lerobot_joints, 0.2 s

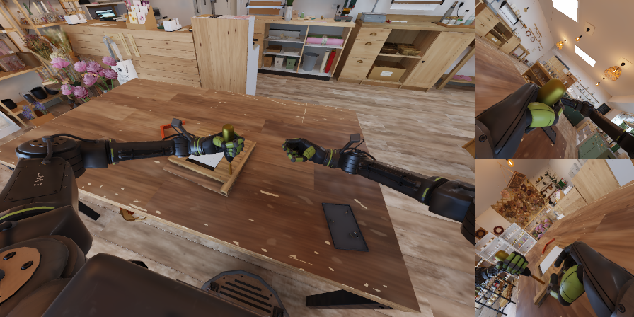R joints 81 32 -111 66 19 51 145, 531 -17 135, -52 85 -12, 85 52 1, 5, tips 17 33 106, 18 62 108, 6 44 74, -10 40 66, -21 39 60. L joints 74 60 -99 97 21 52 137, 427 108 208, -49 -87 7, -87 47 -18, 0, tips 37 -66 101, 20 -35 72, 5 -33 72, -9 -29 69, -21 -28 67. Torso joints 326. Base. Head 17 47. Camera 99 24 535, 65 20 -73, 29 -96 0
{"right_j1.pos": 81.2, "right_j2.pos": 32.0, "right_j3.pos": -111.2, "right_j4.pos": 66.3, "right_j5.pos": 19.1, "right_j6.pos": 51.5, "right_j7.pos": 145.3, "right_grip.pos": 5, "right_thumb_x.pos": 16.9, "right_thumb_y.pos": 32.7, "right_thumb_z.pos": 106.1, "right_index_x.pos": 17.9, "right_index_y.pos": 62.0, "right_index_z.pos": 107.7, "right_middle_x.pos": 6.5, "right_middle_y.pos": 43.6, "right_middle_z.pos": 73.9, "right_ring_x.pos": -9.7, "right_ring_y.pos": 39.8, "right_ring_z.pos": 65.9, "right_little_x.pos": -20.9, "right_little_y.pos": 38.8, "right_little_z.pos": 59.7, "left_j1.pos": 74.2, "left_j2.pos": 59.6, "left_j3.pos": -99.0, "left_j4.pos": 96.8, "left_j5.pos": 20.6, "left_j6.pos": 51.6, "left_j7.pos": 137.4, "left_grip.pos": 0, "left_thumb_x.pos": 36.5, "left_thumb_y.pos": -65.5, "left_thumb_z.pos": 100.8, "left_index_x.pos": 19.6, "left_index_y.pos": -34.9, "left_index_z.pos": 72.0, "left_middle_x.pos": 5.5, "left_middle_y.pos": -33.4, "left_middle_z.pos": 71.8, "left_ring_x.pos": -8.8, "left_ring_y.pos": -28.7, "left_ring_z.pos": 68.7, "left_little_x.pos": -20.5, "left_little_y.pos": -27.8, "left_little_z.pos": 67.2, "t1.pos": 326.2, "forward.pos": 0.0, "left.pos": 0.0, "turn_left.pos": 0.0, "pan.pos": 16.8, "tilt.pos": 46.8}

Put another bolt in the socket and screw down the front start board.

{"right_j1.pos": 81.1, "right_j2.pos": 31.9, "right_j3.pos": -111.2, "right_j4.pos": 66.1, "right_j5.pos": 19.1, "right_j6.pos": 51.6, "right_j7.pos": 145.4, "right_grip.pos": 5, "right_thumb_x.pos": 17.0, "right_thumb_y.pos": 32.8, "right_thumb_z.pos": 106.1, "right_index_x.pos": 18.1, "right_index_y.pos": 61.0, "right_index_z.pos": 107.6, "right_middle_x.pos": 6.5, "right_middle_y.pos": 43.8, "right_middle_z.pos": 73.7, "right_ring_x.pos": -9.8, "right_ring_y.pos": 39.8, "right_ring_z.pos": 65.9, "right_little_x.pos": -20.7, "right_little_y.pos": 38.7, "right_little_z.pos": 59.7, "left_j1.pos": 73.9, "left_j2.pos": 59.5, "left_j3.pos": -99.2, "left_j4.pos": 96.4, "left_j5.pos": 20.5, "left_j6.pos": 51.8, "left_j7.pos": 137.0, "left_grip.pos": 0, "left_thumb_x.pos": 34.3, "left_thumb_y.pos": -70.1, "left_thumb_z.pos": 98.1, "left_index_x.pos": 21.6, "left_index_y.pos": -42.9, "left_index_z.pos": 55.1, "left_middle_x.pos": 4.6, "left_middle_y.pos": -44.3, "left_middle_z.pos": 55.1, "left_ring_x.pos": -10.4, "left_ring_y.pos": -41.8, "left_ring_z.pos": 49.8, "left_little_x.pos": -21.6, "left_little_y.pos": -38.8, "left_little_z.pos": 47.2, "t1.pos": 326.1, "forward.pos": 0.1, "left.pos": -0.1, "turn_left.pos": 0.0, "pan.pos": 16.8, "tilt.pos": 46.8}
